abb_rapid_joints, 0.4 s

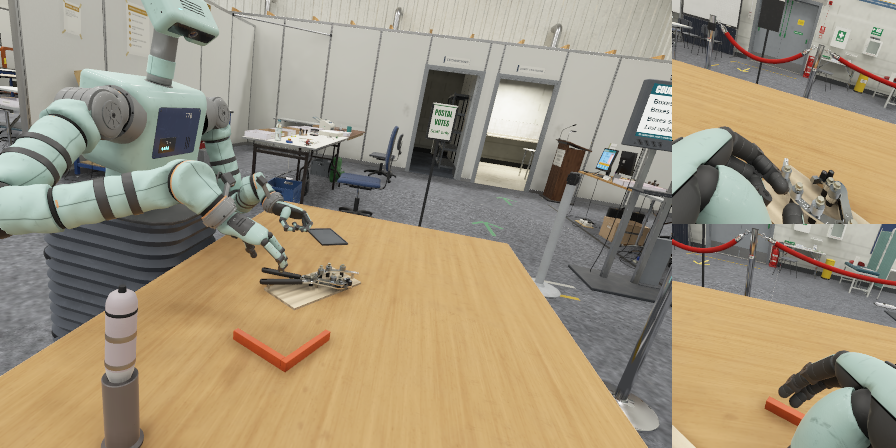R joints 16 64 -5 123 67 -69 89, 502 -293 144, 20 49 -85, 94 -33 4, 62, tips 13 4 105, 17 78 106, 3 79 106. L joints 22 13 -39 120 4 -75 126, 482 -16 106, 44 -75 -50, -86 -51 0, 4, tips 15 -27 90, 15 -52 91, 5 -36 62. Torso joints 205. Base. Camera 739 -945 449, -16 94 -30, 97 21 14
T_ROB_R: MoveAbsJ [16.2,63.9,-5.4,122.8,67.4,-69.4,89.0], vmax, fine, tool0;
T_ROB_R: g_MoveTo 62.3;
T_ROB_R: Set_thumb [12.5,3.8,105.3];
T_ROB_R: Set_index [17.5,78.0,105.7];
T_ROB_R: Set_middle [3.4,79.4,105.6];
T_ROB_L: MoveAbsJ [22.2,12.7,-39.0,120.0,3.8,-74.6,126.2], vmax, fine, tool0;
T_ROB_L: g_MoveTo 4.2;
T_ROB_L: Set_thumb [15.0,-27.1,90.2];
T_ROB_L: Set_index [14.9,-51.6,91.4];
T_ROB_L: Set_middle [5.3,-36.2,62.4];
Set_torso [205.1];
Set_base [0.0,0.0,0.0];

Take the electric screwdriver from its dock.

T_ROB_R: MoveAbsJ [-10.6,60.9,17.3,121.8,73.1,-47.8,75.2], vmax, fine, tool0;
T_ROB_R: g_MoveTo 70.1;
T_ROB_R: Set_thumb [12.4,-2.1,104.5];
T_ROB_R: Set_index [17.4,80.6,104.9];
T_ROB_R: Set_middle [3.5,81.0,105.5];
T_ROB_L: MoveAbsJ [22.2,12.7,-38.9,119.9,3.7,-74.6,126.2], vmax, fine, tool0;
T_ROB_L: g_MoveTo 4.0;
T_ROB_L: Set_thumb [15.0,-27.0,90.3];
T_ROB_L: Set_index [14.8,-51.6,91.4];
T_ROB_L: Set_middle [5.2,-36.3,61.7];
Set_base [0.0,-0.1,0.0];
